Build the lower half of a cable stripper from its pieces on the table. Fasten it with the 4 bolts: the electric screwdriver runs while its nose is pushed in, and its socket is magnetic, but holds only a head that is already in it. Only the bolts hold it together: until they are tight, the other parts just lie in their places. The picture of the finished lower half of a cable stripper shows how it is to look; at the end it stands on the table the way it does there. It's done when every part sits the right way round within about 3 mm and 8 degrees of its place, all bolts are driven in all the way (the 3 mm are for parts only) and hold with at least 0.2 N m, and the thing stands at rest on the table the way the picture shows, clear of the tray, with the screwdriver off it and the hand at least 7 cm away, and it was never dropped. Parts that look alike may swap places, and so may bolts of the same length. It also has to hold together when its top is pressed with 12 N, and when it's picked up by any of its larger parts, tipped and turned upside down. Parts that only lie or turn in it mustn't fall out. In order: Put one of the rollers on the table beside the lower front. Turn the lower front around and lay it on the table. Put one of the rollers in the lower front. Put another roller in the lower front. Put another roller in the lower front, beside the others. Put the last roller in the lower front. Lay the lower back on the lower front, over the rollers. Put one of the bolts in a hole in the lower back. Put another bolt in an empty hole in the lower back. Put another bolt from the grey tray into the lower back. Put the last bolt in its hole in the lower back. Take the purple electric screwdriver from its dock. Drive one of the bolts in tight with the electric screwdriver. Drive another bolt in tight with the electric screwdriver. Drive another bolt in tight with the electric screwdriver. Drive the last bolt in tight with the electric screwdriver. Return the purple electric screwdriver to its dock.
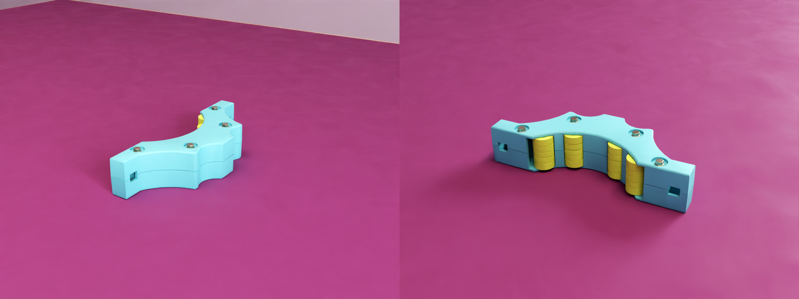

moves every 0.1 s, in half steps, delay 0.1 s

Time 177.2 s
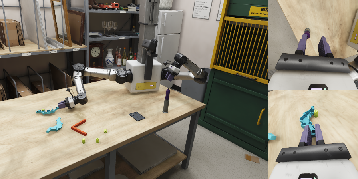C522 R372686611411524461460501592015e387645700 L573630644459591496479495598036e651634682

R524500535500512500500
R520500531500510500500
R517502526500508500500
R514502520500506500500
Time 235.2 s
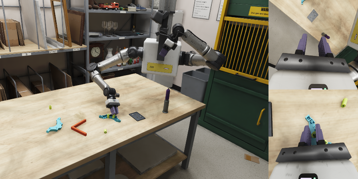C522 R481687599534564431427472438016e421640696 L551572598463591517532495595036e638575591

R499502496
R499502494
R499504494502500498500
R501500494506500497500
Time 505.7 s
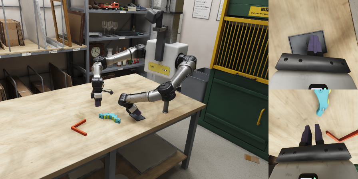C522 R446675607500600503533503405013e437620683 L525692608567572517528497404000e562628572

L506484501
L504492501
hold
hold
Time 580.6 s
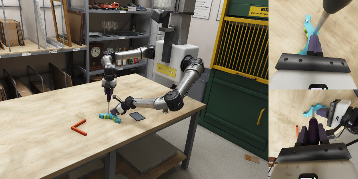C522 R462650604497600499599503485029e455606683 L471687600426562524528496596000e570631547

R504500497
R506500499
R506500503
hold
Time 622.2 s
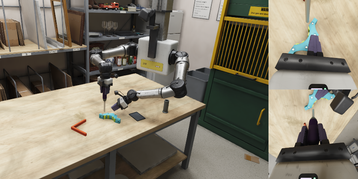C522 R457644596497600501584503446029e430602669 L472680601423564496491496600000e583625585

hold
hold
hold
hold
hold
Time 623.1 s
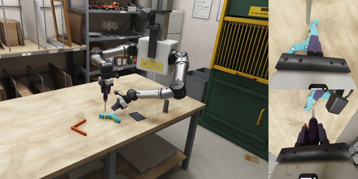C522 R460644595497600502579504439029e431602668 L471680601424564488482496598000e584628586

R567498480500562500500 L498496488500428500500e467560534
R573502477500570500500 L500498486500420502500
R567506480498564500500 L500506488500426502500e444544543
R552512486498548500500 L501516490500442500500
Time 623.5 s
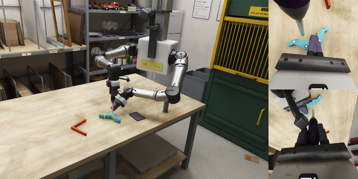C522 R476644591498600503542504410029e438603661 L470680598440564452435495576000e577641593

R531518492500530500500 L501518494498464500500
R517518496500514500500 L500518498498482500500
R508510499500506500500 L500512498
L500506498500498500500
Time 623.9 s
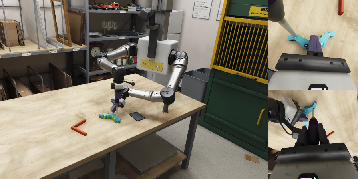C522 R483648590498600503524503403029e443605658 L470683596453564439419496558000e570646599

hold
R498498500
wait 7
L500500500
hold
hold
hold
hold
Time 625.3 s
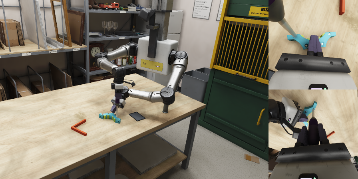C522 R483648590498600503523503403029e443605658 L470684596453564439419496558000e570647599

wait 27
L498504500
R502500498 L496508499
L496508499
R502500498 L498508500
R502500498 L500506500
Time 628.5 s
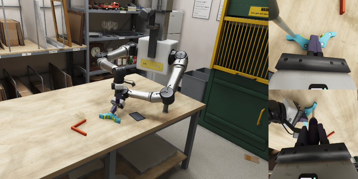C522 R484648590498600503523503403029e443606657 L470685596453564439419496558000e570647600

R502502498 L500504500
R502502498 L500504500
L500506498
R500500500 L500506498
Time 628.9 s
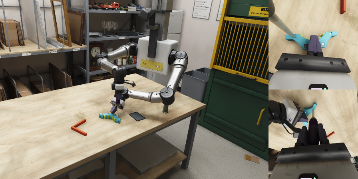C522 R484649589498600503523503403029e443606657 L470686596453564439419496558000e570648600

R500502500 L500506500
hold
L502508500
L504512501
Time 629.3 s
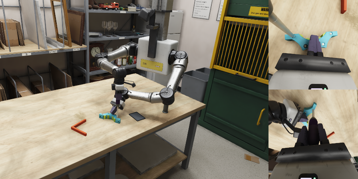C522 R484649589498600503523503403029e444606657 L470687596453563439419496558000e570648601

L504514501
L504514502
hold
hold
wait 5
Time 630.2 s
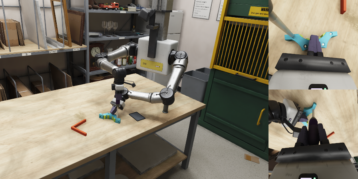C522 R484649589498600503523503403029e444606657 L470687596452563438419496558000e570649601

hold
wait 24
R499502504
R501502506
R503502506
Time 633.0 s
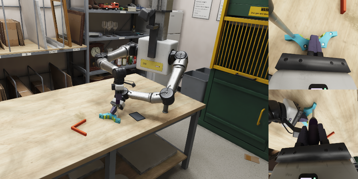C522 R484649589498600503523503403029e443606657 L470687596452563438419496558000e570649601

R501502504
R496502501
R496502499
R499502496
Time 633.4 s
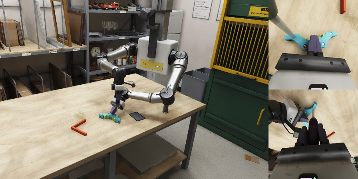C522 R483650590498600503523503403029e443607658 L470687596452563438419496558000e570649601

R502502496
R506502499
R508502503
R505500505
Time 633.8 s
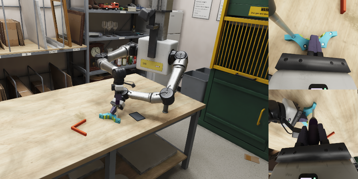C522 R484650589498600503523504403029e444606657 L469687596452563438419496558000e570649601

R501500506
R497502506
hold
R498500500
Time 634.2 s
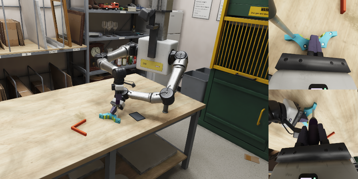C522 R484650590498600503523503403029e443607658 L469687596452563438419496558000e570649601

R500500498
R502500498
R504502501
R504500502
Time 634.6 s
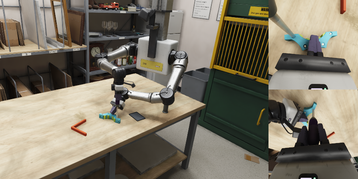C522 R484650589498600503523503403029e443607657 L469687596452563438419496558000e570649601

hold
hold
hold
hold
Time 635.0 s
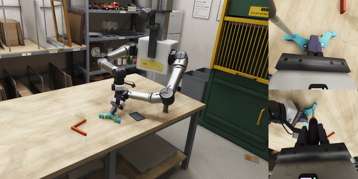C522 R484650589498600503523503403029e443607657 L469687596452563438419496558000e570649601

hold
hold
hold
hold
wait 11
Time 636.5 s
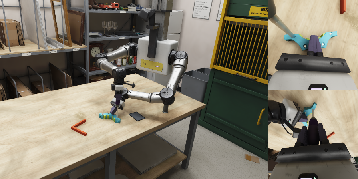C522 R484650589498600503523503403029e443607657 L469687596452563438419496558000e570649601

hold
hold
hold
hold
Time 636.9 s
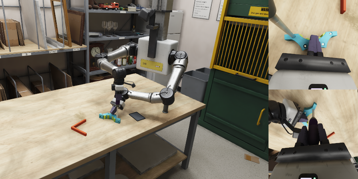C522 R484650589498600503523503403029e443607657 L469687596452563438419496558000e570649601

hold
hold
hold
hold
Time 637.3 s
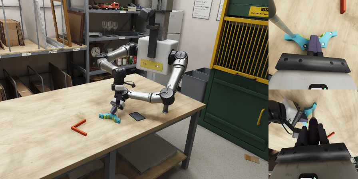C522 R484650589498600503523503403029e443607657 L469687596452563438419496558000e570649601

hold
hold
hold
hold
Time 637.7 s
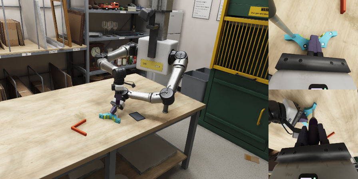C522 R484650589498600503523503403029e443607657 L469687596452563438419496558000e570649601

hold
R500502502
R500506502
R502512502
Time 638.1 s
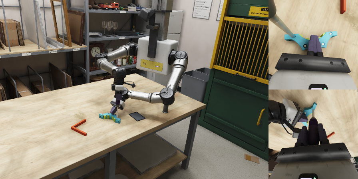C522 R484650589498600503523503403029e443607657 L469687596452563439419496558000e570649601

R502514502
R502516502
hold
R501512504
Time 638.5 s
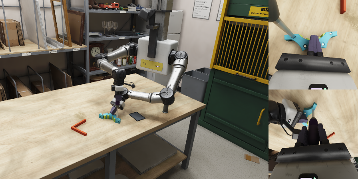C522 R484651589498600503523504403029e443607657 L469687596452563438419496558000e570649601

R501514504
hold
R502514502
hold
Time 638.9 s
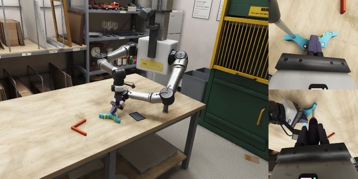C522 R484652589498600503523503403029e443608657 L469687596452563438419496558000e570649601

R501514504
R501516504
hold
hold
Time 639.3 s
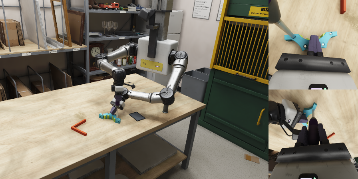C522 R484652589498600503523504403029e443608657 L469687596452563438419496558000e570649601

hold
hold
hold
hold
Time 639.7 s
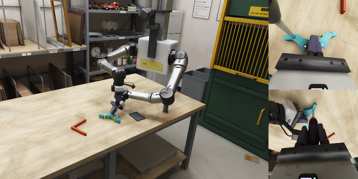C522 R484652589498600503523504403029e443608657 L469687596452563438419496558000e570649601

hold
R501516504
hold
hold
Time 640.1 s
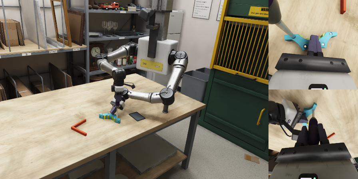C522 R484652589498600503523504403029e443608657 L469687596452563438419496558000e570649601

hold
hold
hold
hold
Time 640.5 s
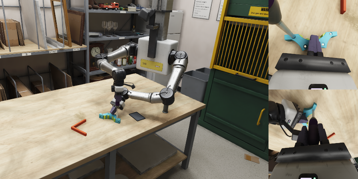C522 R484652589498600503523504403029e443608657 L469687596452563438419496558000e570649601

R501516504
hold
hold
hold
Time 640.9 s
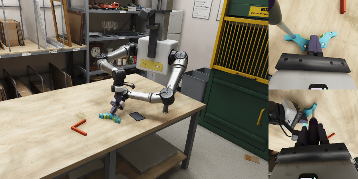C522 R484652589498600503523504403029e443608657 L469687596452563438419496558000e570649601

hold
hold
R501516504
hold
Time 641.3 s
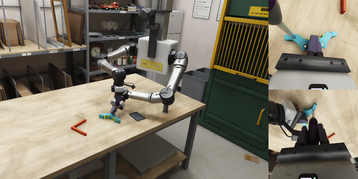C522 R484652589498600503523504403029e443608657 L469687596452563438419496558000e570649601

hold
hold
hold
hold
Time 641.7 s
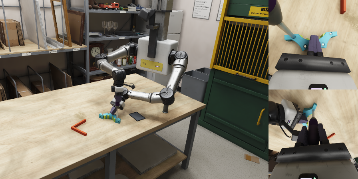C522 R484653589498600503523503403029e443608657 L469687596452563438419496558000e570649601

R501516504
hold
hold
hold
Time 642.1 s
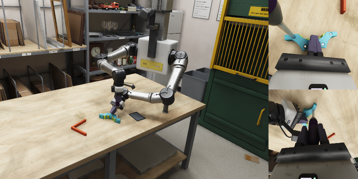C522 R484653589498600503523503403029e443608657 L469687596452563438419496558000e570649601

hold
hold
R501516504
hold
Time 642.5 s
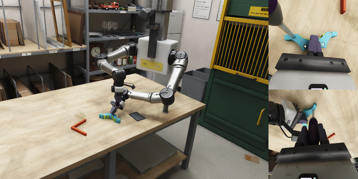C522 R484653589498600503523503403029e443608657 L469687596452563438419496558000e570649601

hold
hold
hold
hold
